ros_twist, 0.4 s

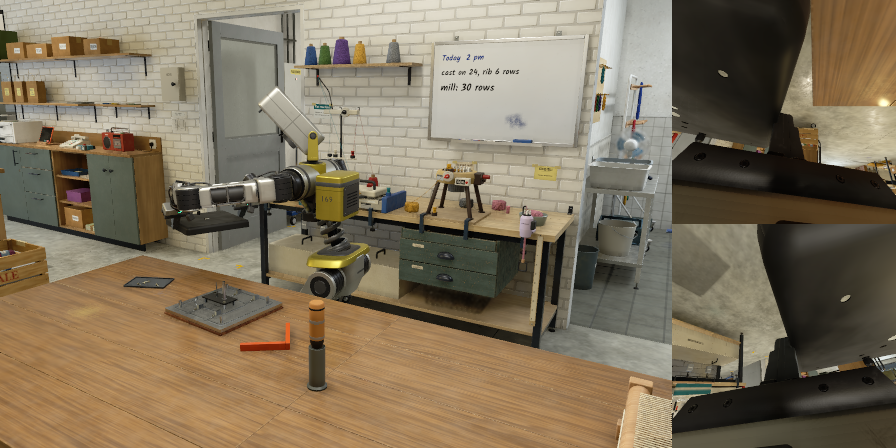R 447 -85 143, 52 -26 -81, 48 88 3, 0. L 586 167 144, 50 -30 -81, 49 87 -2, 0. Base. Camera -931 1775 666, 43 -87 -24, -90 -44 0

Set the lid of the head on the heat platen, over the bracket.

right_twist: {linear: {x: 0.001, y: 0.005, z: 0.001}, angular: {x: -0.01, y: 0.01, z: 0.01}}
right_gripper: {position: 0.000}
left_twist: {linear: {x: -0.003, y: 0.008, z: 0.001}, angular: {x: 0.00, y: 0.00, z: 0.00}}
left_gripper: {position: 0.000}
cmd_vel: {linear: {x: -0.013, y: 0.001}, angular: {z: -0.102}}
